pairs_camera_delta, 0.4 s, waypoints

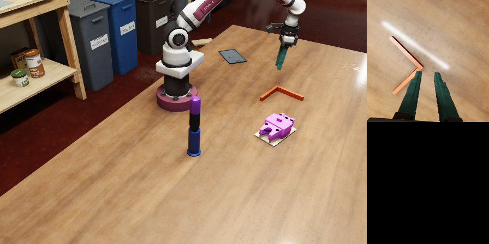R 407 -245 1403, -10 80 59, 5 -59 81, 25. Camera 1528, 0 -79 -61

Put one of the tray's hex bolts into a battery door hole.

position x=-51 y=-74 z=+116 rotation rx=+1.2 ry=-13.7 rz=-13.3 grip=-3
